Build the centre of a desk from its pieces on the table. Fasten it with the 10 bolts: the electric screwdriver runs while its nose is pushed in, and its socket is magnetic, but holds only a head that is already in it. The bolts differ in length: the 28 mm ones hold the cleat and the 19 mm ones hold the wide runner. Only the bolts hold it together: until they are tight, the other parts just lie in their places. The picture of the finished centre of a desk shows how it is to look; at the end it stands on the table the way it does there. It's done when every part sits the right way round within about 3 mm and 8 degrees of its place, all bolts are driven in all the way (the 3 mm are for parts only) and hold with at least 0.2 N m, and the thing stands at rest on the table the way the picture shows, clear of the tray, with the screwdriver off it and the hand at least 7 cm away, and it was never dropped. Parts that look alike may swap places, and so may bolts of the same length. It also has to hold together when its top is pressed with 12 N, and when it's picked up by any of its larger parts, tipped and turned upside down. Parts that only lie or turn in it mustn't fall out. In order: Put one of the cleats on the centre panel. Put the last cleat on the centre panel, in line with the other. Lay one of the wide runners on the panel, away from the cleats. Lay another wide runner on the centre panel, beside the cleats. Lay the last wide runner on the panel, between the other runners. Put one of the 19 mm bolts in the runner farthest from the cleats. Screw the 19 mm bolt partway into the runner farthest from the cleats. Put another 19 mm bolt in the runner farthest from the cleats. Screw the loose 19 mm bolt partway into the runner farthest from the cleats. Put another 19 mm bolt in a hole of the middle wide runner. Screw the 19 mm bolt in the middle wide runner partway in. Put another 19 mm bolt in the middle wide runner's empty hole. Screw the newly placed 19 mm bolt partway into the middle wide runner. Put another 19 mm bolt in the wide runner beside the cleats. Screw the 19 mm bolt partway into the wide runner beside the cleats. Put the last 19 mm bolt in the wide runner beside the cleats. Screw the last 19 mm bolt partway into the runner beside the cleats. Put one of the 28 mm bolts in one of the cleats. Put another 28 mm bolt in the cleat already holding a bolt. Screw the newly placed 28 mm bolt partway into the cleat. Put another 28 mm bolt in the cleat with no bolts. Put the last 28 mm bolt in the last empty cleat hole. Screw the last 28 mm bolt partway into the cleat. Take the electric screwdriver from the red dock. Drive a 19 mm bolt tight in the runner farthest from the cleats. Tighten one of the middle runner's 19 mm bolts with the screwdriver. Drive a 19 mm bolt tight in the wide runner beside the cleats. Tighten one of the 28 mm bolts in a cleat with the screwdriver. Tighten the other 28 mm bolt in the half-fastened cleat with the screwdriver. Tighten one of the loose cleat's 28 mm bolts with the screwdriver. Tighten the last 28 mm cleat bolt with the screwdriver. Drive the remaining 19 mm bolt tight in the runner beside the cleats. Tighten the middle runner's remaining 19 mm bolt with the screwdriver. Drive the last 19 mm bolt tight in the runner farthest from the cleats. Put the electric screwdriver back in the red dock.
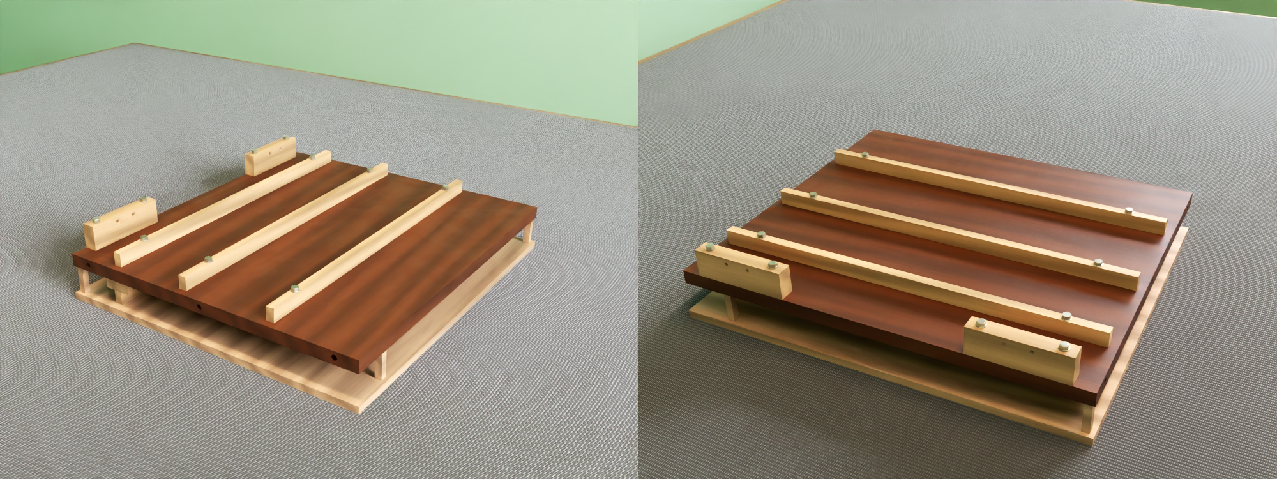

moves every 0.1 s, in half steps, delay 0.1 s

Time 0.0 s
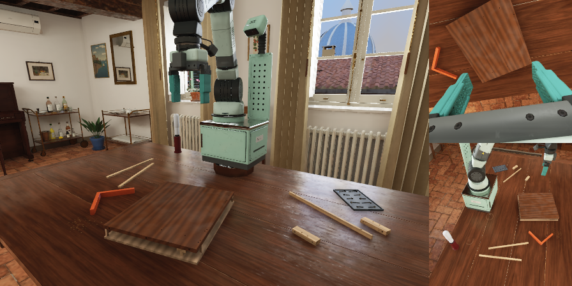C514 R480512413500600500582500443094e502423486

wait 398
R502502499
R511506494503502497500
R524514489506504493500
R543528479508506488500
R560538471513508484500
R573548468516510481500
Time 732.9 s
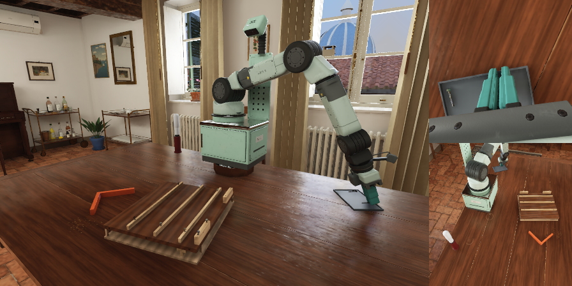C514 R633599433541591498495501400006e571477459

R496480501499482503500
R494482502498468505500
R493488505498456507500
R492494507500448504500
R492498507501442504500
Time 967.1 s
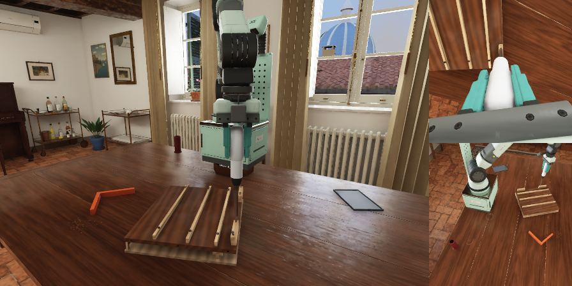C514 R510541384500600502600500497034e507445455

R500506500
R500508500
R500510500
R500510500
R500508500
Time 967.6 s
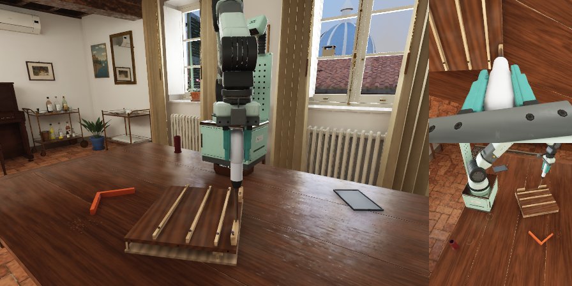C514 R510544384501600502600500497034e507446454

R500510500
hold
hold
hold
R498506501
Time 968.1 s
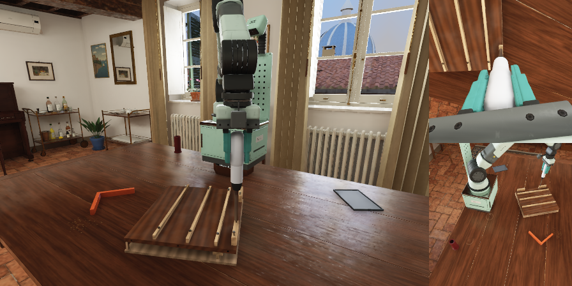C514 R510545384501600503600499497034e507446454

hold
R500508500
hold
hold
hold
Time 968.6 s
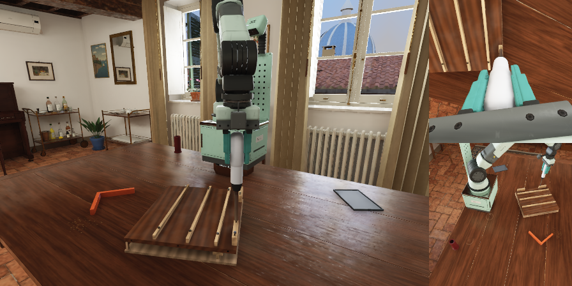C514 R510545384501600503600499497034e507446454

R498508501
hold
hold
R500508500
hold
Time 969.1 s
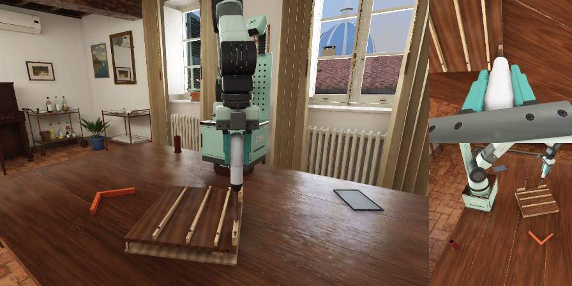C514 R510545384501600503600499497034e507446454

hold
hold
R498508501
hold
R500508500
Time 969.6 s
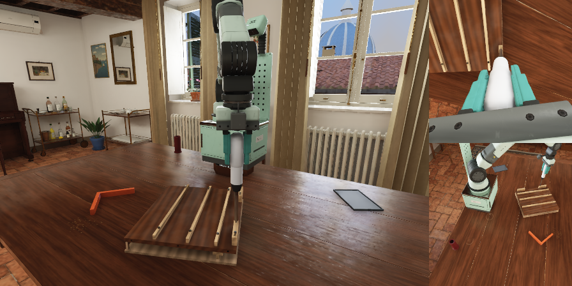C514 R510545384501600503600499497034e507447454

R500508500
hold
hold
hold
R500510500
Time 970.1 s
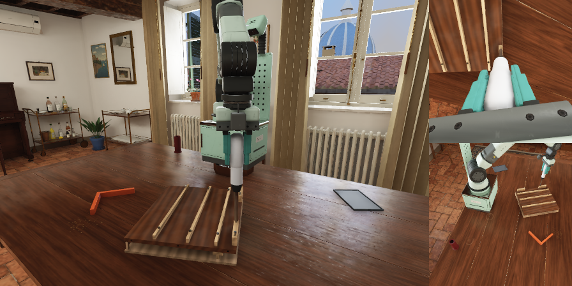C514 R510546384501600503600499497034e507447453

hold
hold
hold
hold
hold
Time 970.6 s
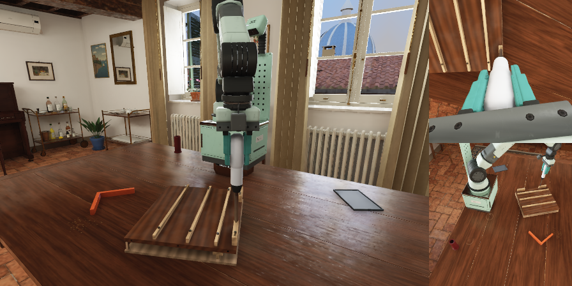C514 R510546384501600503600499497034e507447453

hold
hold
R498508501
hold
hold
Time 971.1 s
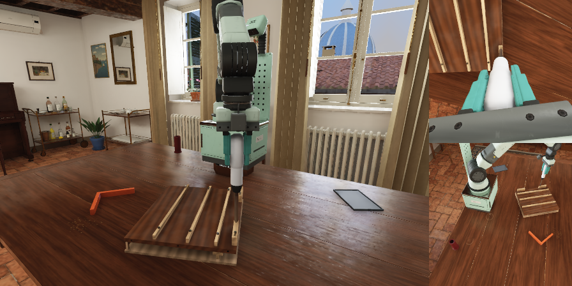C514 R510546384501600503600499497034e507447453

R500508500
hold
hold
hold
R498510501
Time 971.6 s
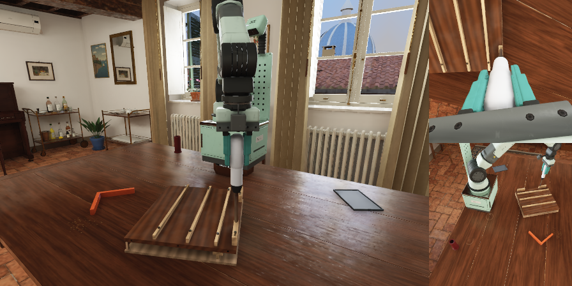C514 R510546384501600503600499497034e507447453

hold
R500508500
hold
hold
hold
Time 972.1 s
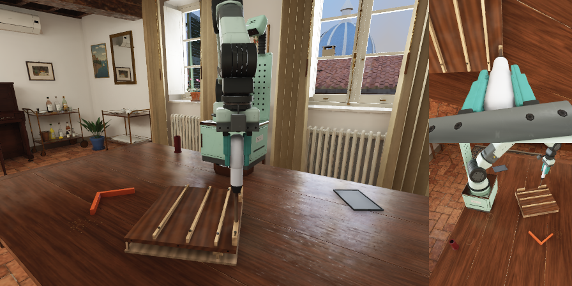C514 R510546384501600503600499497034e507447453

R498508501
hold
hold
R500508500
hold
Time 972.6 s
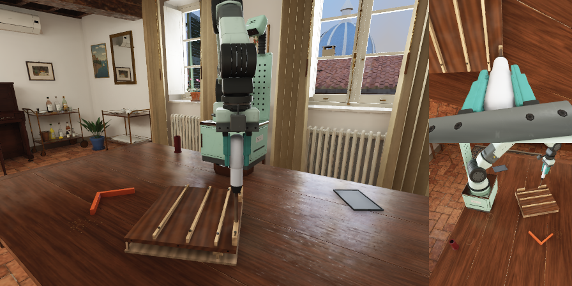C514 R510546384501600503600499497034e507447453

hold
R498510501
hold
R500508500
hold
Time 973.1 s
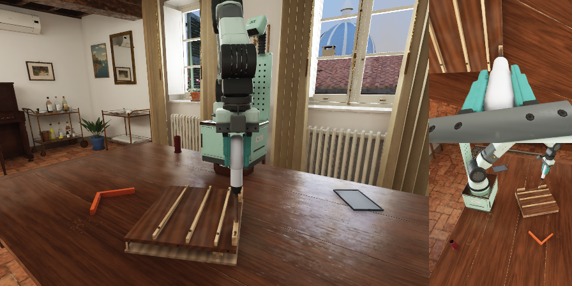C514 R510547384501600503600499497034e507447453

hold
hold
R498508501
hold
hold
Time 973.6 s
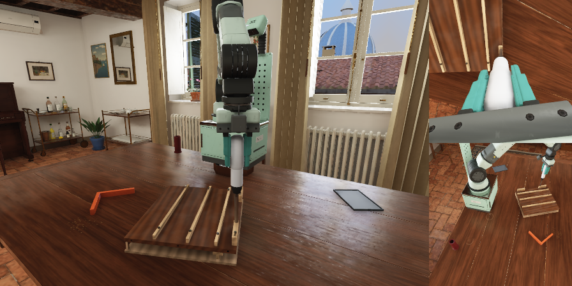C514 R510547384501600503600499498034e507447453

hold
R498510501
hold
R500508500
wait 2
R498510501
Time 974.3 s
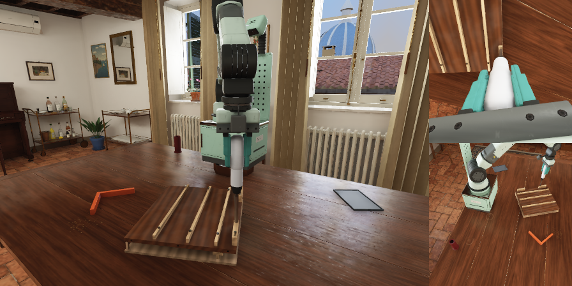C514 R510547384501600503600499497034e507447453

hold
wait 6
R498506501
R498502501
R500498500
R500494500
